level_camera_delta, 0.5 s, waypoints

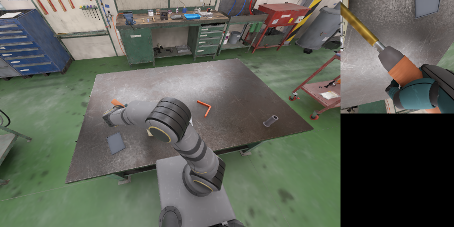R -241 510 450, 31 15 94, -65 75 9, 0, tips 30 55 85, 17 30 60, 5 29 59. Base. Camera 1548, 0 80 59, 100 0 0

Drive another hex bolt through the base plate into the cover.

R477561524473448455500t498503499i502508487m500510487 B500500500
